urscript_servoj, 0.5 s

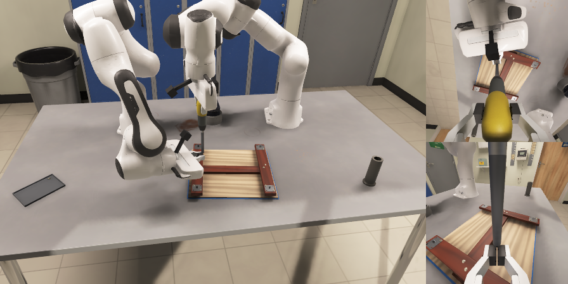R joints -23 34 30 128 64 75 27, 482 -122 897, -32 93 -15, 94 33 0, 2. L joints 110 55 -88 94 54 87 -62, 481 -117 1090, -1 2 -100, -98 -18 0, 34. Camera 1417 -241 1576, -82 14 -55, 16 99 2
servoj([-0.4011, 0.5870, 0.5170, 2.2322, 1.1155, 1.3116, 0.4646]) # right
rq_move(250) # right
servoj([1.9191, 0.9550, -1.5408, 1.6413, 0.9453, 1.5110, -1.0835]) # left
rq_move(146) # left

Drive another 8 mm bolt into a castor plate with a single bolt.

servoj([-0.4027, 0.5835, 0.5183, 2.2322, 1.1162, 1.3175, 0.4653]) # right
rq_move(255) # right
servoj([1.9205, 0.9583, -1.5466, 1.6415, 0.9494, 1.5147, -1.0866]) # left
rq_move(254) # left
